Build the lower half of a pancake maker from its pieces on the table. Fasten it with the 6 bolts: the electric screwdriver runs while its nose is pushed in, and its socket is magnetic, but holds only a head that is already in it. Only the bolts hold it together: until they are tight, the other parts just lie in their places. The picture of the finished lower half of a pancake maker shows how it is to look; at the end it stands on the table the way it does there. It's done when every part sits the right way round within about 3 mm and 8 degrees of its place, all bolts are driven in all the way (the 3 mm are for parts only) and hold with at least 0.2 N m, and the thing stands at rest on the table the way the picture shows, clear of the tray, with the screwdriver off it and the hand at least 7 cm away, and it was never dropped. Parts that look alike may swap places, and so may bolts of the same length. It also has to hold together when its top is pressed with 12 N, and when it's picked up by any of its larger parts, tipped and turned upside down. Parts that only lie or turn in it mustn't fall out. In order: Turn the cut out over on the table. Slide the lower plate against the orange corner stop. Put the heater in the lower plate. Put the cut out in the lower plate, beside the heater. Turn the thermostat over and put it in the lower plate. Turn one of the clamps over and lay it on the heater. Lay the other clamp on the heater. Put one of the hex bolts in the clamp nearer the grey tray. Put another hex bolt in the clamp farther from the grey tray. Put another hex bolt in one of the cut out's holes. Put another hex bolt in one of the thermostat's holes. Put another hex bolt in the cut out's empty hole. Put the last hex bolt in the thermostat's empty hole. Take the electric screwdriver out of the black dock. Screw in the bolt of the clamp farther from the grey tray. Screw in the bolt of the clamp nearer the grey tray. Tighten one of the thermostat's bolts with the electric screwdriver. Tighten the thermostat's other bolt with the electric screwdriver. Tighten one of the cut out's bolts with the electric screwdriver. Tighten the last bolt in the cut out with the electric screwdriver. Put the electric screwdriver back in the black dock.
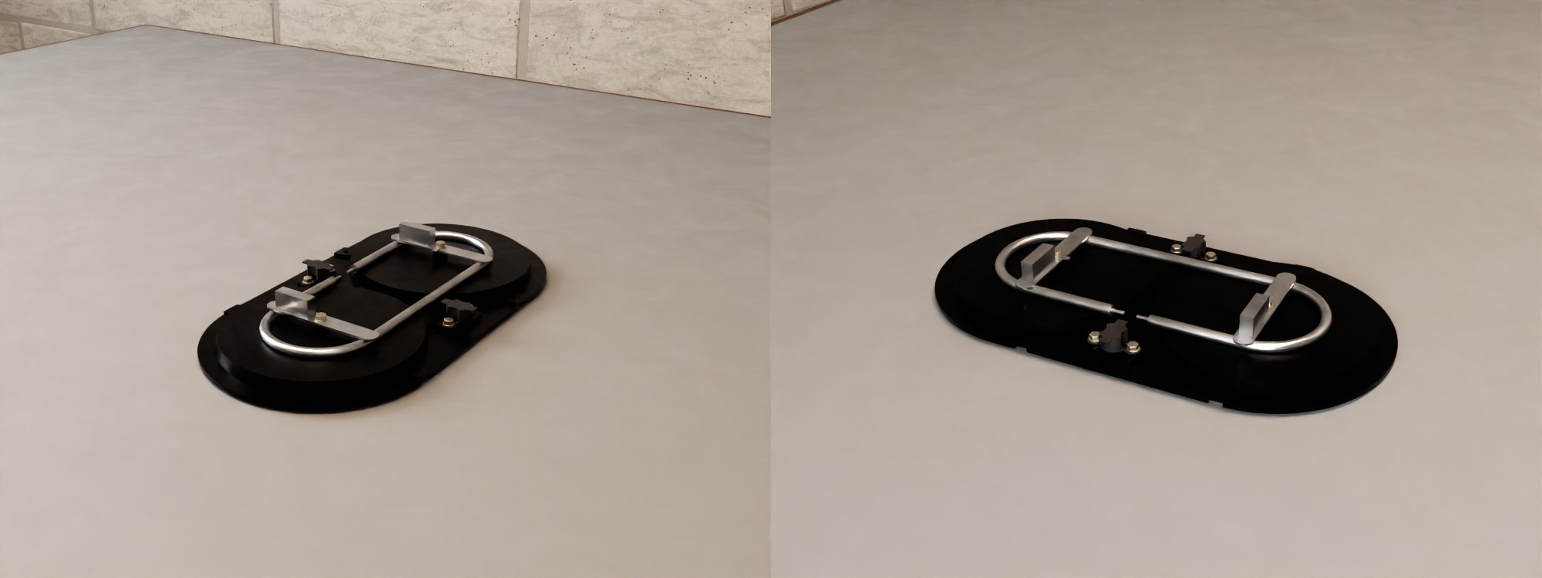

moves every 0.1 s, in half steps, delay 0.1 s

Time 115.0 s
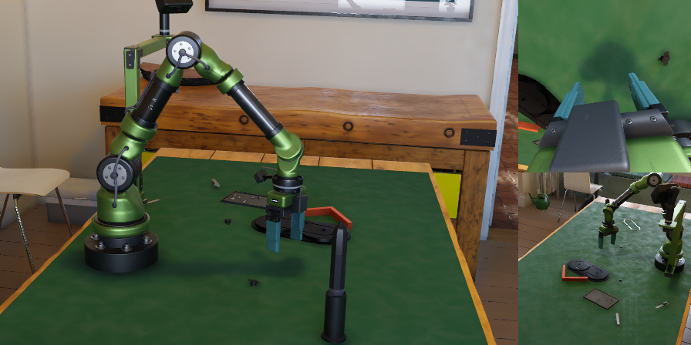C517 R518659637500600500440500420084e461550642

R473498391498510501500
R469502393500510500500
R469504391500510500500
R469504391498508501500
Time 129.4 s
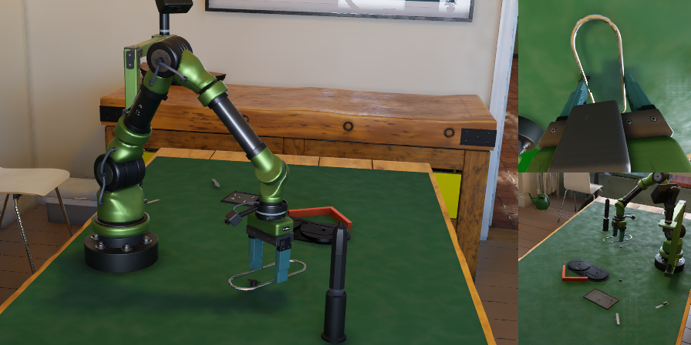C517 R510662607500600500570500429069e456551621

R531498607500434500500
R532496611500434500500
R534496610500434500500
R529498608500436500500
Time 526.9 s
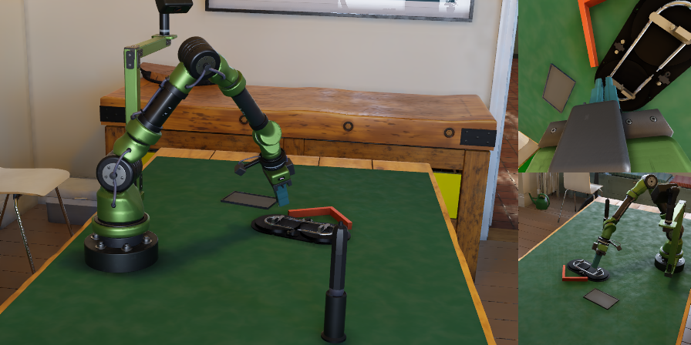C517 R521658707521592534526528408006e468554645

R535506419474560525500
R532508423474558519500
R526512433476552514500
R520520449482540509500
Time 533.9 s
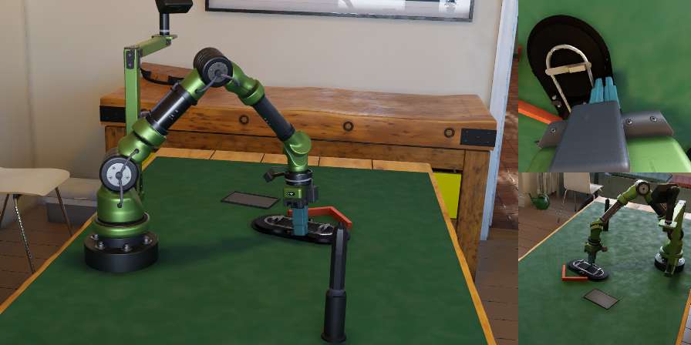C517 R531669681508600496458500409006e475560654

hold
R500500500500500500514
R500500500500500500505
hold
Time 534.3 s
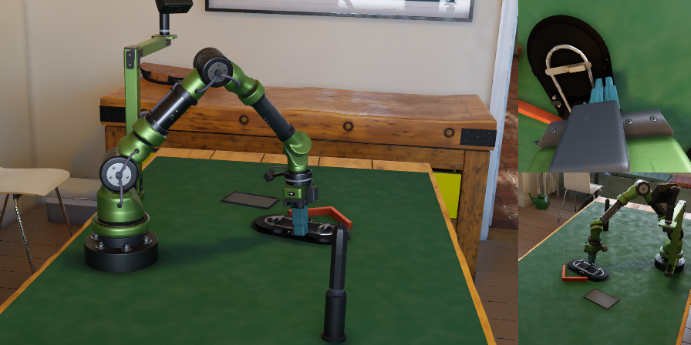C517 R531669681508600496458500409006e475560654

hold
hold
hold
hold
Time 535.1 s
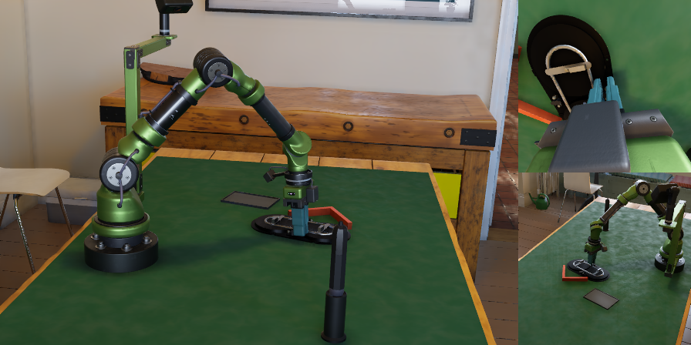C517 R531669681508600496458500409011e475560654

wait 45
R500498500
R500492500
R500480500
R501460497
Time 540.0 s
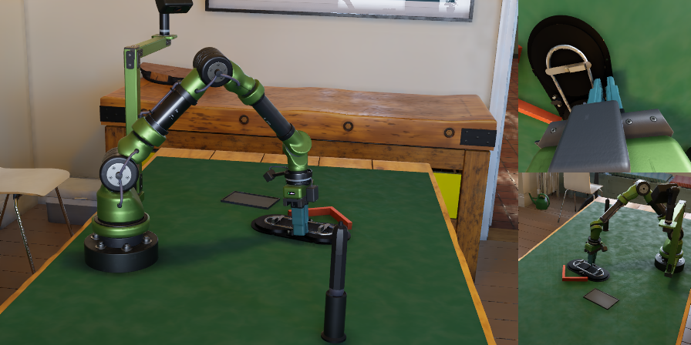C517 R531668681508600496458500409011e475560654

R503446492500502500500
R505442478496508502500
R506450457495514503537
R506462429490524502500
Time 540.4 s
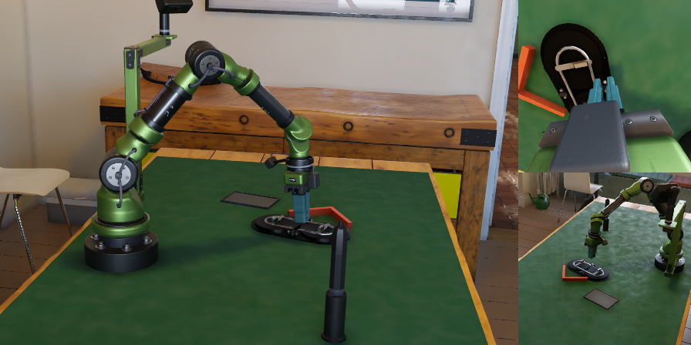C517 R531658679508600495455499411011e470556652

R506474404486532502500
R507482393485538501500
R507488393485538501500
R508486390482538500500
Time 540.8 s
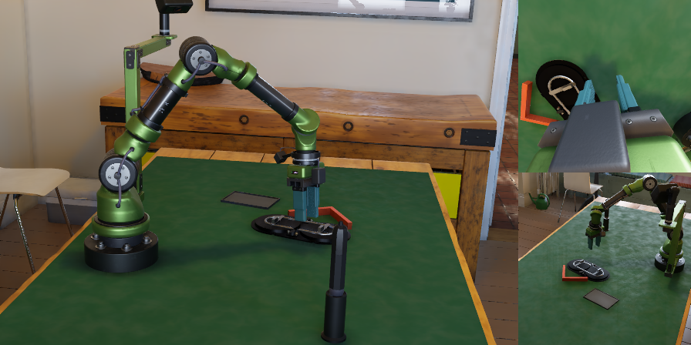C517 R533651661505599485437491423048e467553649

R510482389481538498500
R512480388480538496500
R512478386482536495500
R512482386482536495500
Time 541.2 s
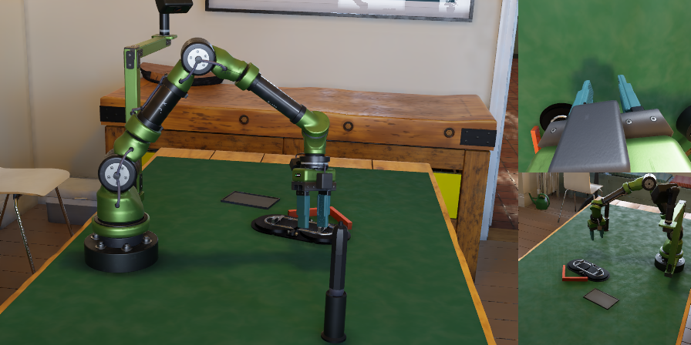C517 R535648637500596471418483445048e468554647

R511486387481536493500e517512479
R508488390479536492500
R509488392478536491500
R510492394479534488500
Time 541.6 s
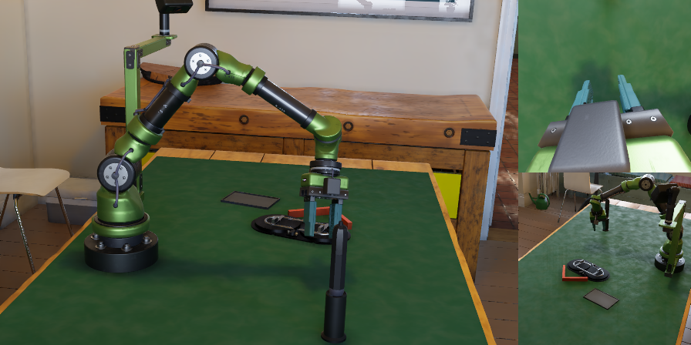C517 R537644613495591459406482472048e471556643

R511494393479532488500
R512492388479532488500
R510492389478532486500
R510492396480530485500
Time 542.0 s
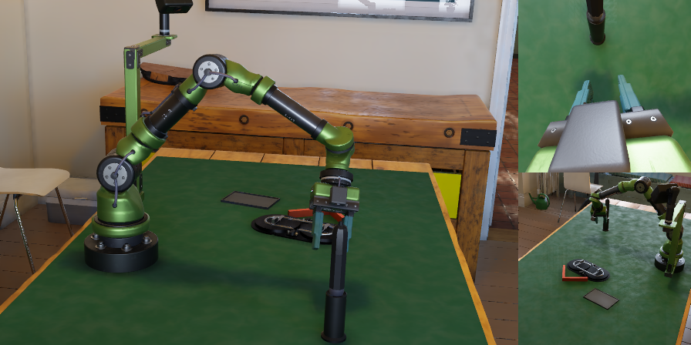C517 R540643590490585448401488499048e477561639

R510492409481524487500
R507494435486518489500
R504498461490510494500
R502500481
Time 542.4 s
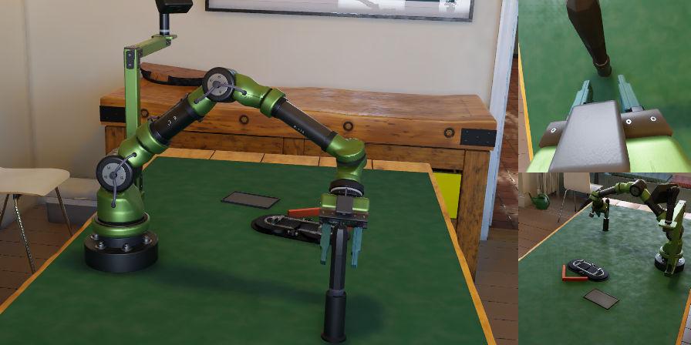C517 R542641571487578439402498518048e483567635

R503500496499500498500
hold
hold
hold
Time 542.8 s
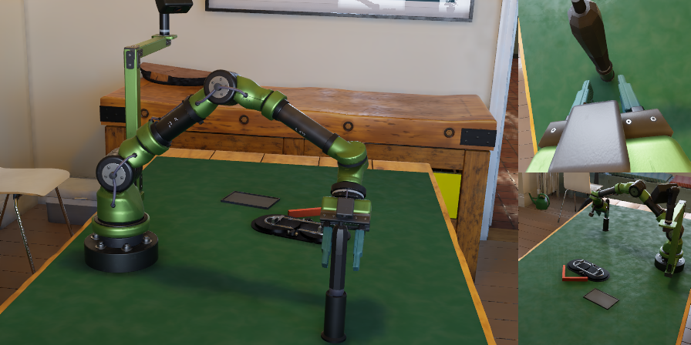C517 R542641569487577438402500520048e483568635

R500498500
hold
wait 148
R497502495
R497504488
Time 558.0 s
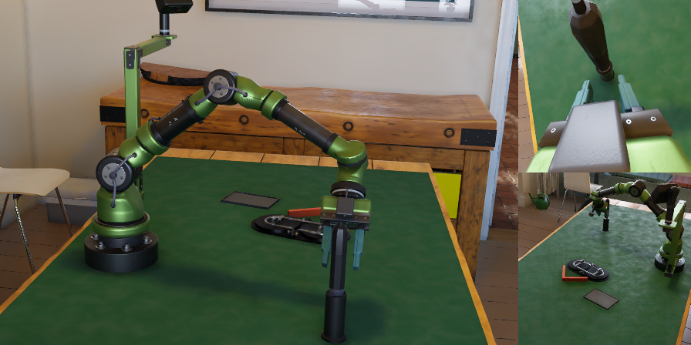C517 R542641569488577438402500520048e483568635

R495508476500498500500
R495512467500496500500
R493514461500496500500
R495514465500496500500
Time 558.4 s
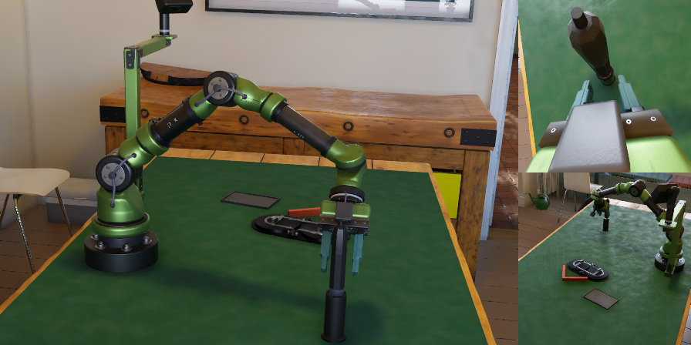C517 R541642564488577438402500519048e483569632

R494510474
R497504484
R498502492
hold
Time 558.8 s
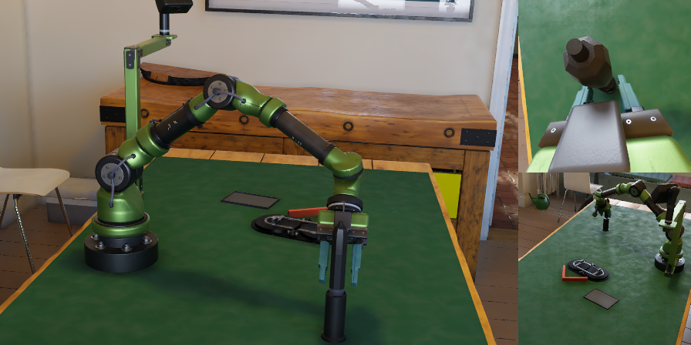C517 R540645558489577437401500517048e483570629

R500500500
R500498500500498500460
R500500500500500500460
R500500500500500500460
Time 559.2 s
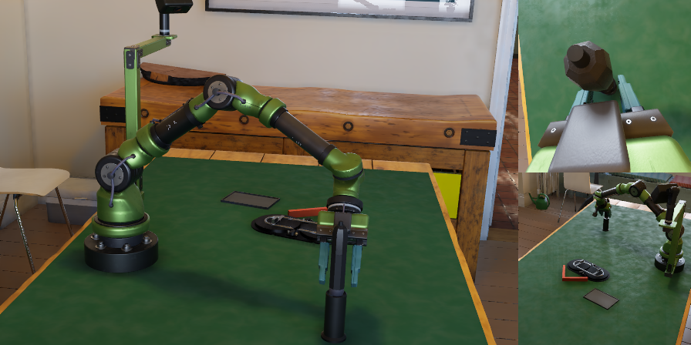C517 R540645558490577437401500516048e483570629

hold
R500500500500500500463
hold
hold
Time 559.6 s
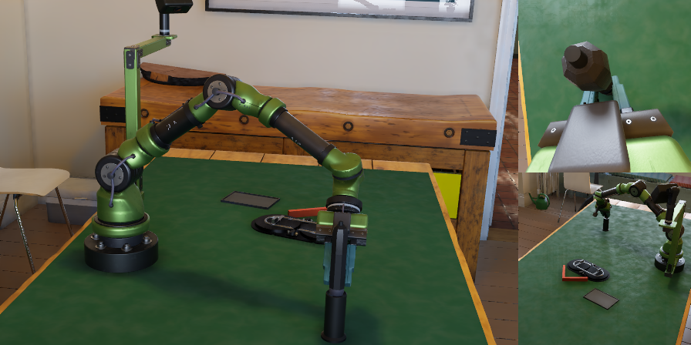C517 R540645558489577438401500517028e483570629

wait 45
R502496499
R502488499
R500472500
R499454498
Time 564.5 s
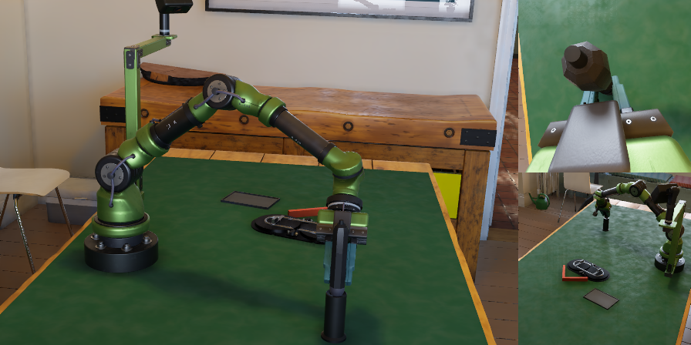C517 R540643558490577438401500517028e483570629

R498434501e479478499
R496420502498500501500
R499418512498496501500
R501430530500494500500
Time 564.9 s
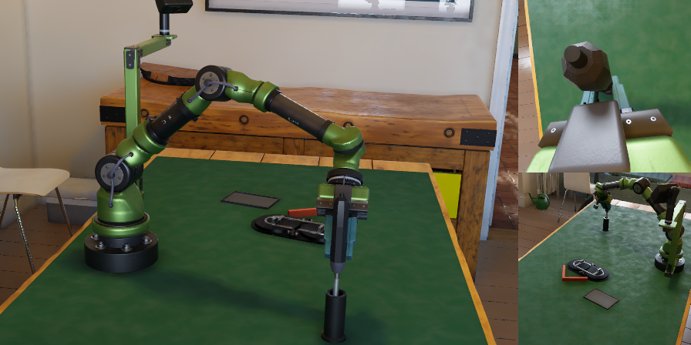C517 R539629558490577437401500516028e479565629

R503446554500488500500
R505468582502484499500
R504482593500480500500
R506494601498476501500
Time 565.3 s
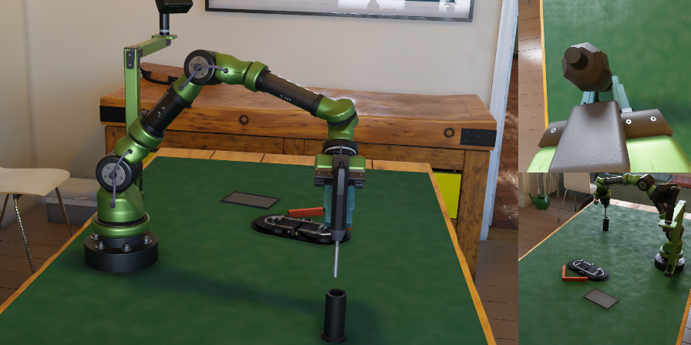C517 R540619571497577437400501506028e473558635

R506498606500476500500
R506498610501476502500
R506498610501476502500
R510498610500474500500
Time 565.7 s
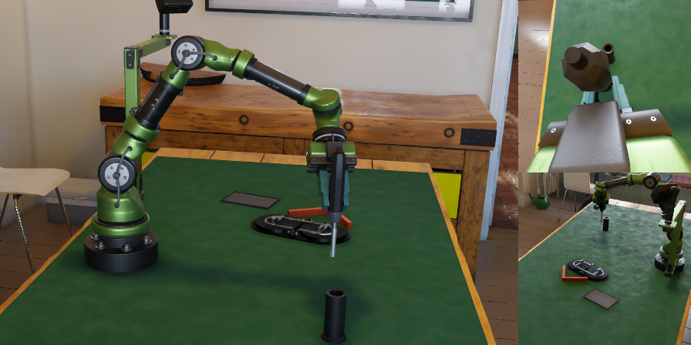C517 R541619594508577437401500488028e464551644

R512498609500474500500
R507500609500476500500
R505502608500476500500
R506502606500476500500
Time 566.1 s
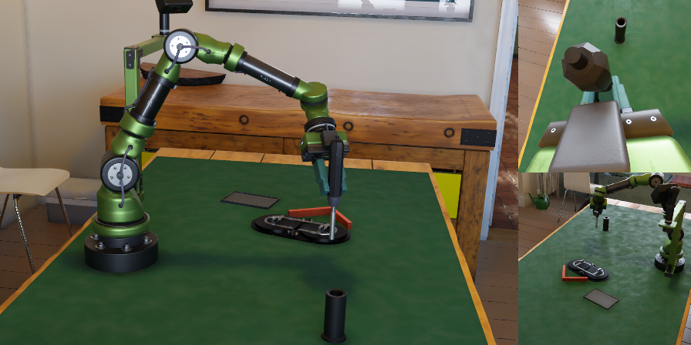C517 R542619617520577439405500470028e459548650

R508502607500474500500
R507502609500474500500
R506502612500476500500
R506504610500476500500
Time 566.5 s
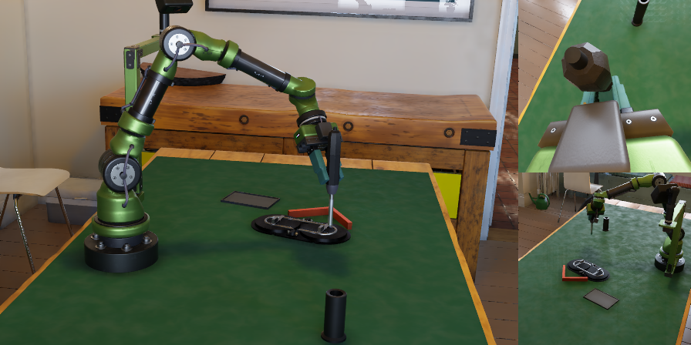C517 R544620640531577444412500452028e456548655

R505504608500476500500
R505502608500474500500
R505498608500474500500
R506500608500474500500
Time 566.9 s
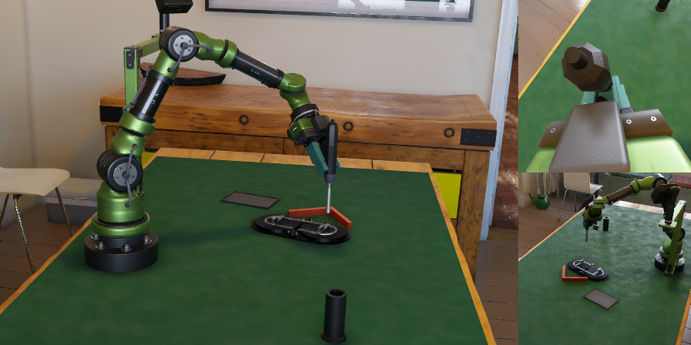C517 R545620664540577450422500437028e456549660

R506504601500478500500
R505510590500480500500e517514521
R503518572500484500500
R503526545500490500500
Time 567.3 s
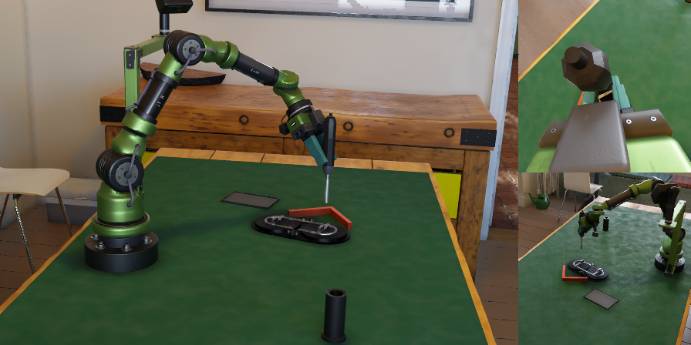C517 R546622685548577457434500425028e458551666

R503536525502494499500
R500544509
R498544501500498500500
R499540498
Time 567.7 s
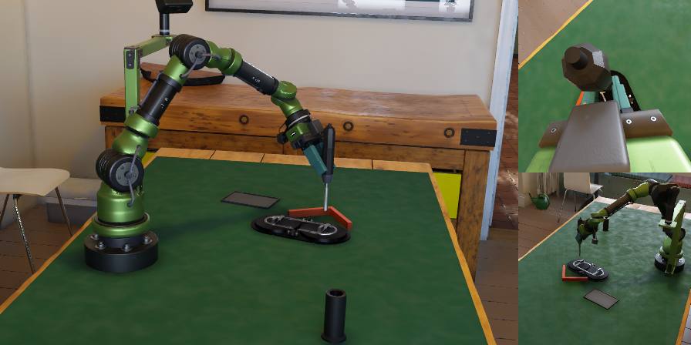C517 R546630689549577460436500423028e461554669

R502530499
R500518500
R498508501
hold
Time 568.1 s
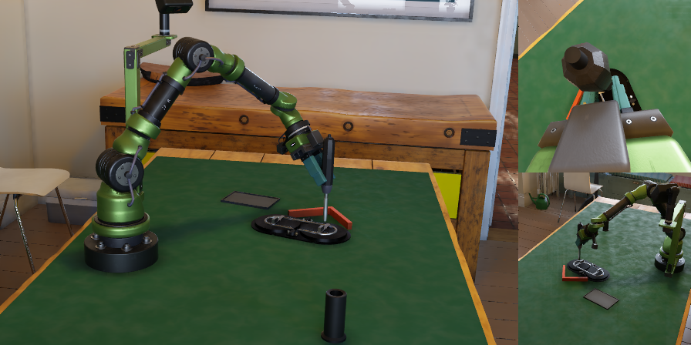C517 R546636689549577460437500423028e463556670

R500498500
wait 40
R500500500
R500506500
R500510500
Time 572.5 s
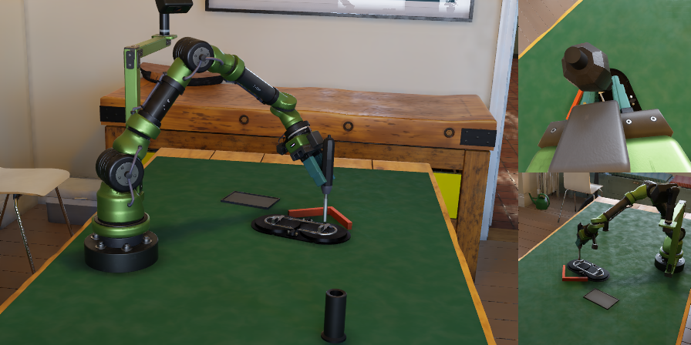C517 R546637689549577460437500422028e463556670

R500512500
R500510500
R498506501
R498504501
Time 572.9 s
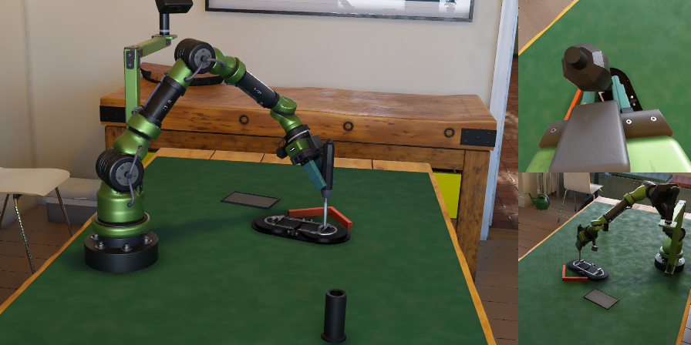C517 R546639689549577460437500422028e464557671

R498504501
R498506501
hold
R500504500
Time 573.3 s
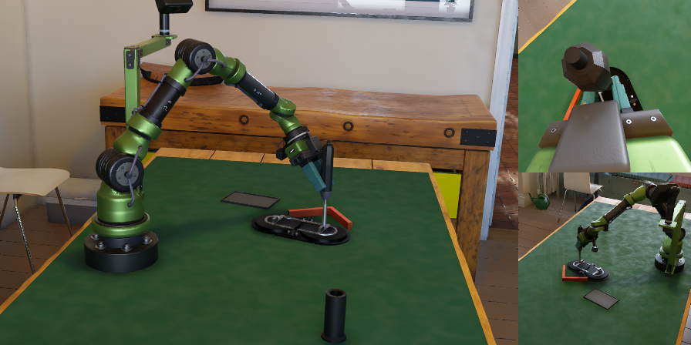C517 R546640689549577460437500422028e464557671

R502504499
R503504501
R499502503
R497502504
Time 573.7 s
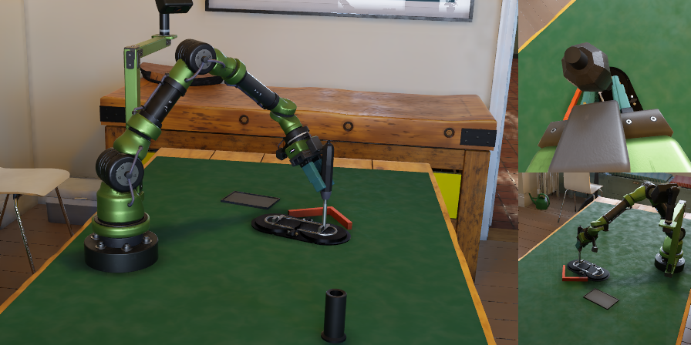C517 R546640689549577459437499423028e464557671

R496502502
hold
R499502498
R501502497
